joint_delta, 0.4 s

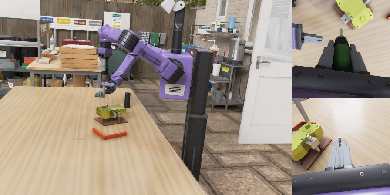R joints 110 43 37 111 77 -29 25, 507 -38 872, 32 90 -30, 94 -34 0, 2. L joints 125 27 77 95 -23 -112 86, 462 64 1056, -1 1 -100, 26 97 1, 32. Torso joints 680. Base. Camera 132 1656 1320, 4 -97 -25, -100 -6 7

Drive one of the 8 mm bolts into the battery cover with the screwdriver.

R499500501500501501499501 L469339507288518473471494
